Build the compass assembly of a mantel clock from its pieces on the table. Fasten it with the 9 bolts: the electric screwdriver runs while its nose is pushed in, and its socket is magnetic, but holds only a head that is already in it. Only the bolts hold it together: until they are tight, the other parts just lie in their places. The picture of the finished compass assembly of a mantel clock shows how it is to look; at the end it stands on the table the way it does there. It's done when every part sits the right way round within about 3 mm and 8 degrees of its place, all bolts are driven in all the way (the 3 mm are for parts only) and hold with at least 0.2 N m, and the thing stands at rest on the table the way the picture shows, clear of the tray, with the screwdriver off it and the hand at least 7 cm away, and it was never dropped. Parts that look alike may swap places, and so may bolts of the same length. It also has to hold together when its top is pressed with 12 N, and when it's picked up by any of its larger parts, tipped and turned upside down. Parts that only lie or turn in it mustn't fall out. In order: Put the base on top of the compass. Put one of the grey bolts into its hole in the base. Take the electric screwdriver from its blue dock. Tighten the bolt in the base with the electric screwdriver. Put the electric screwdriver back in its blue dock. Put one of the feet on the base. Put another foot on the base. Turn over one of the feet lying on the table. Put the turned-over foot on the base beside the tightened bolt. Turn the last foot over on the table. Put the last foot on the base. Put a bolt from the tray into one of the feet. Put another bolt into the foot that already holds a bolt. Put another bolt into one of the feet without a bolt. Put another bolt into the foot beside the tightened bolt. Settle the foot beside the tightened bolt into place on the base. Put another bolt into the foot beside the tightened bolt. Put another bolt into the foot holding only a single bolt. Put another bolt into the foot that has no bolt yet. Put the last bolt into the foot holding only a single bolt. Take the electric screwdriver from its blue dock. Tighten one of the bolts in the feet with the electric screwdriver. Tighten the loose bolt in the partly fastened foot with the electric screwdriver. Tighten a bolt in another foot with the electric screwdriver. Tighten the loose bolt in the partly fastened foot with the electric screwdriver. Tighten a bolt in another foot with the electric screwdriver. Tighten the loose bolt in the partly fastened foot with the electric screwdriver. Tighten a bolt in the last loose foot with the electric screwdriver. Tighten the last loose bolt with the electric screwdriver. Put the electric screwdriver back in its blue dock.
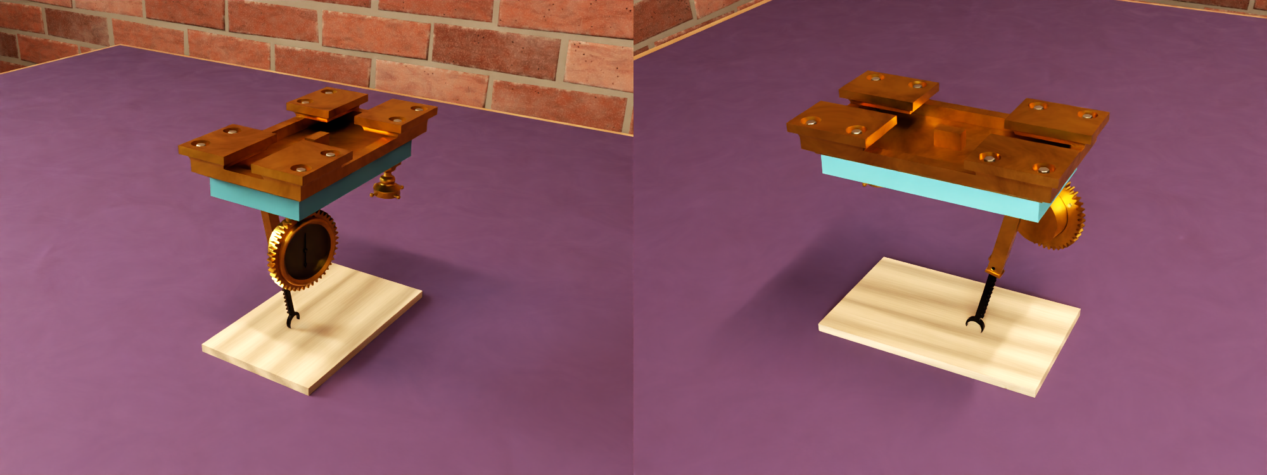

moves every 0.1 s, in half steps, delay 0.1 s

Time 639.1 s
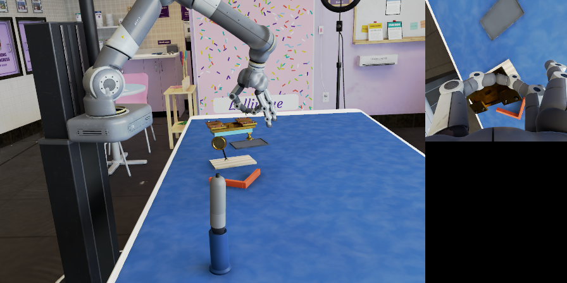C517 R526581613478594525587531462000t500488658i530606671m500508660r470605670e457467612

R503510499
R501512498
R498508499
R498504499
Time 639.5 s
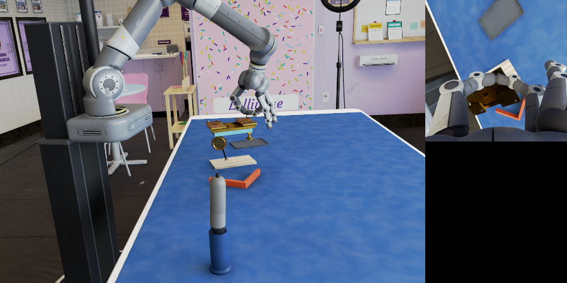C517 R526584613478594525587531462000t500488658i530606671m500508660r470605670e458468613

hold
hold
hold
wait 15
R500504500e499506506
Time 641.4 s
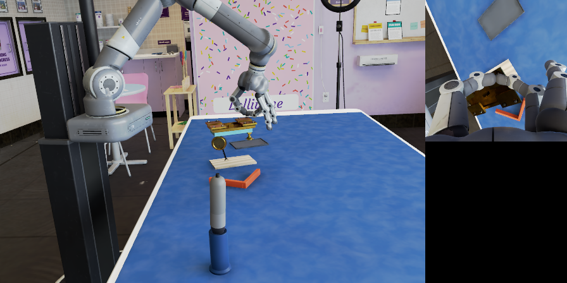C517 R526584613478594525587531462000t500488658i530606671m500508660r470605670e458468613

R500508500
R500508500
hold
hold
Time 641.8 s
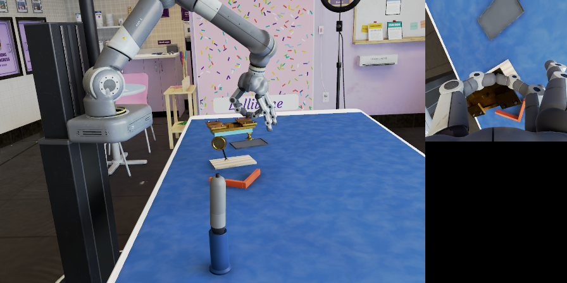C517 R526585613478594525587531462000t500488658i530606671m500508660r470605670e458469614

Rt500502499
hold
hold
hold
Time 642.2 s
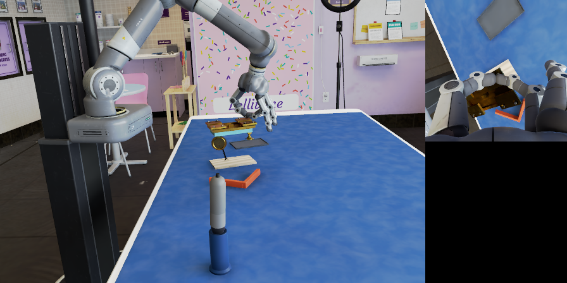C517 R526585613478594525587531462000t500488658i530606671m500508660r470605670e458469614

hold
hold
hold
hold
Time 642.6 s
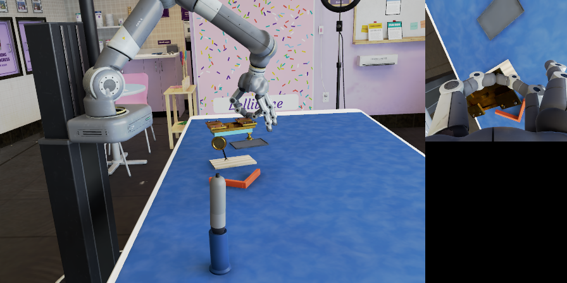C517 R526585613478594525587531462000t500488658i530606671m500508660r470605670e458469614

hold
hold
hold
Rm500497498
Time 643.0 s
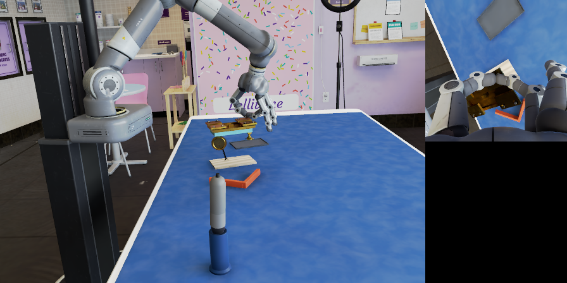C517 R526585613478594525587531462000t500488658i530606671m500508660r470605670e458469614

Rt500501500m500499500
Rt500499500m500501500
Rt500497500m500503500
Rt500496500m500504500
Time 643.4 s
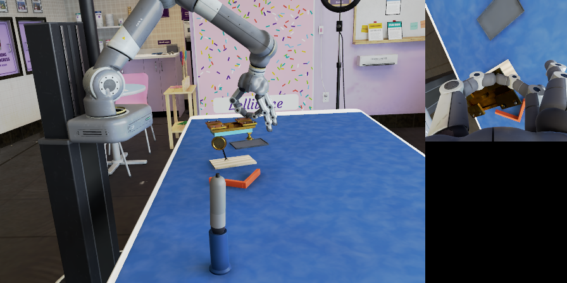C517 R526585613478594525587531462000t500487658i530606671m500509660r470605670e458469614

Rt500496500i500503498m500505500r500503498
Ri500510493m500504500r500510493
Ri500513491m500503500r500514491
Ri500512492r500514490
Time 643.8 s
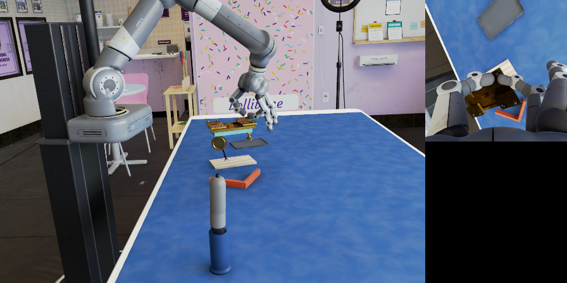C517 R526585613478594525587531462006t500484658i530613665m500514660r470614665e458469614

Ri500509494r500510493
Ri500507495r500505495
Rr500503497
Ri500502498
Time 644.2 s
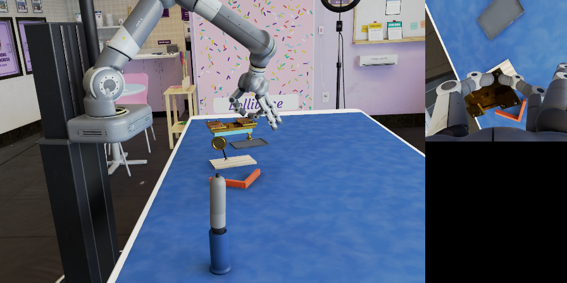C517 R526585613478594525587531462007t500484658i530623658m500514660r470623658e458469614

hold
Ri500502498
Ri500503497
Rr500501500
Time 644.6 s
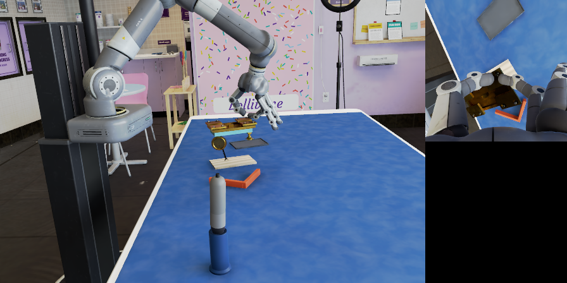C517 R526585613478594525587531462007t500484658i530622659m500514660r470624657e458469614

hold
hold
hold
hold
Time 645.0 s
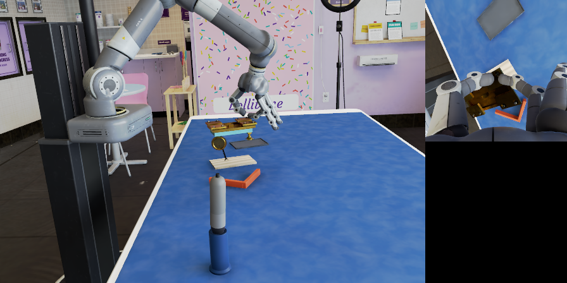C517 R526585613478594525587531462007t500484658i530622659m500514660r470625657e458469614

hold
hold
hold
hold
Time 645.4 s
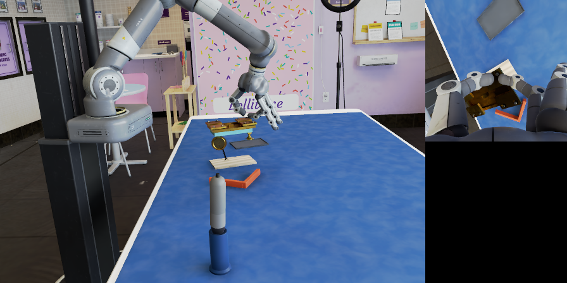C517 R526585613478594525587531462007t500484658i530622659m500514660r470625657e458469614

hold
hold
hold
hold
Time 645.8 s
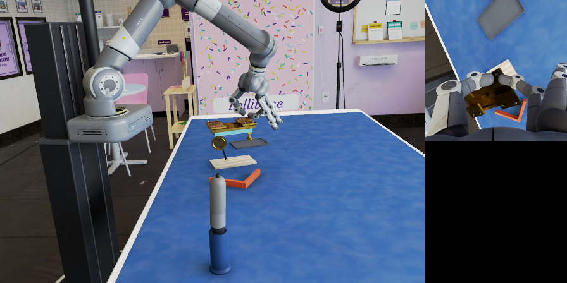C517 R526585613478594525587531462007t500484658i530622659m500514660r470625657e458469614

hold
hold
hold
hold
